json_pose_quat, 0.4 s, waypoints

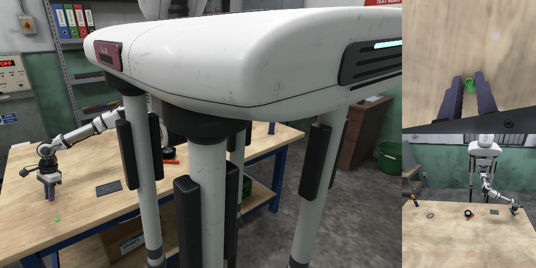R 671 412 28, -9 23 -97, 92 39 1, 18. Base. Camera -355 295 678, 76 -50 -42, -56 -83 -2
{"arm": {"position": [0.671, 0.412, 0.028], "rotation": [0.101, -0.547, -0.828, -0.070], "gripper": 0.018}, "base": [0.000, 0.000, 0.000]}

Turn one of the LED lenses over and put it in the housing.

{"arm": {"position": [0.670, 0.415, 0.026], "rotation": [-0.021, -0.551, -0.834, 0.013], "gripper": 0.015}}
